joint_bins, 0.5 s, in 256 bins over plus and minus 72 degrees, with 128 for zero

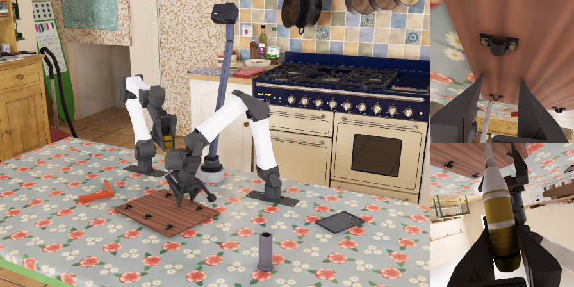R joints 55 -38 133 22 90 0, 236 -50 960, 51 73 -46, -82 58 0, 36. L joints 40 12 115 43 61 -68, 284 51 784, -20 -47 -86, 93 -35 -2, 56. Camera 1764 1012 1600, -83 -47 -32, -49 87 -1

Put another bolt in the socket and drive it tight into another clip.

128 129 128 128 128 128 87 128 128 128 128 128 128 190
